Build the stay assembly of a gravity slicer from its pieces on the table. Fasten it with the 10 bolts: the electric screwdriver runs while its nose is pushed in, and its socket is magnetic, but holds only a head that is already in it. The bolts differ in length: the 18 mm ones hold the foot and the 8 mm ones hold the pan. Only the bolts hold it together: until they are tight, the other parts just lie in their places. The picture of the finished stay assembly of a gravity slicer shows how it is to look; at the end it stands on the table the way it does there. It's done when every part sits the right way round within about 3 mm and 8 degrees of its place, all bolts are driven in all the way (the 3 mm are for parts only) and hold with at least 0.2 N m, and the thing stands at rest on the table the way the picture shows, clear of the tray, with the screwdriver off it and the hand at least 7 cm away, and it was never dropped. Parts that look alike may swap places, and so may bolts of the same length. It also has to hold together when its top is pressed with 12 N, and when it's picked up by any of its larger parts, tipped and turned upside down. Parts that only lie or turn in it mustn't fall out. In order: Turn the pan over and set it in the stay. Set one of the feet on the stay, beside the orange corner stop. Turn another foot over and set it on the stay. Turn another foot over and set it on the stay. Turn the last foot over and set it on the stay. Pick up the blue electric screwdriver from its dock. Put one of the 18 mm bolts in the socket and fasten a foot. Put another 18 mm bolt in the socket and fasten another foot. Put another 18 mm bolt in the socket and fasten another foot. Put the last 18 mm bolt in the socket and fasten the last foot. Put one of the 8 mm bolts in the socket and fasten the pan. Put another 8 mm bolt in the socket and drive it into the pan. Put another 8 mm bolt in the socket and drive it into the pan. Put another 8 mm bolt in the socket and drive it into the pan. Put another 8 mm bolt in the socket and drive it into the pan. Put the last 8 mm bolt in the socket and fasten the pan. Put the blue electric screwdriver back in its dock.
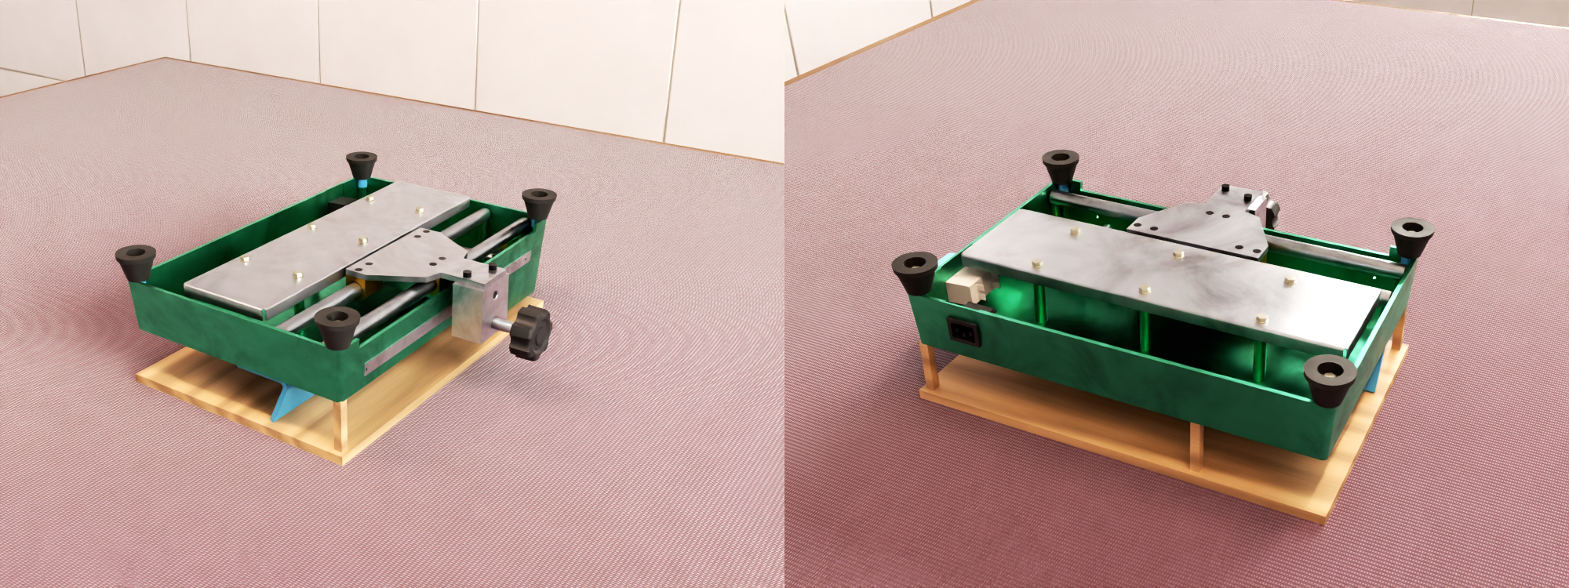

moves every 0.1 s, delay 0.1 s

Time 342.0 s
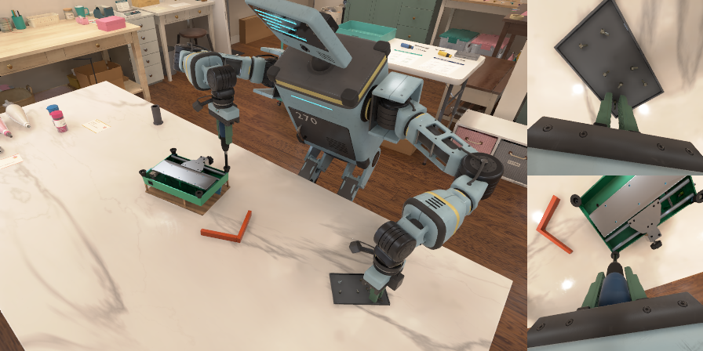C537 R468656503499600499436500577034e431608570 L577706385499600500576501565013e639636428

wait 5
R500499499
R500498499
hold
hold
hold
R500500500
R500501500
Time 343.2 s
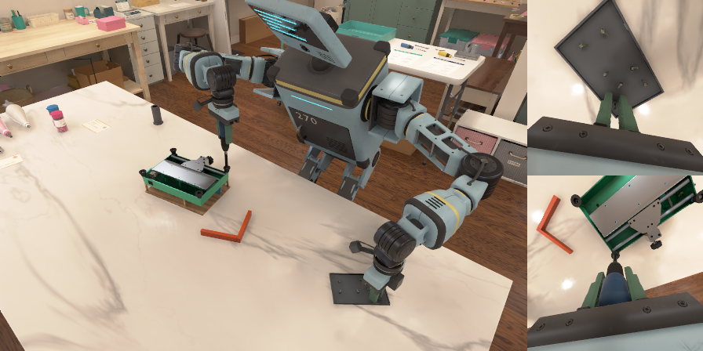C537 R468655503499600499436500577034e431608570 L577706385499600500576501565013e639636428

hold
R500500499
hold
hold
R501500500
